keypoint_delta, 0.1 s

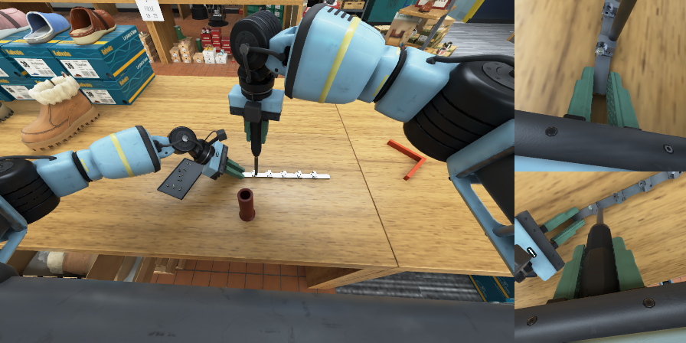R -2 310 349, -1 100 -1, 98 1 -22, 27. L -57 476 355, 74 67 -2, -3 0 -100, 15. Base. Camera 1252, 0 80 60, 100 0 0

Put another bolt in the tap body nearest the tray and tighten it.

R499506501527500494473500506 L500500500501500515500500485 B500500500
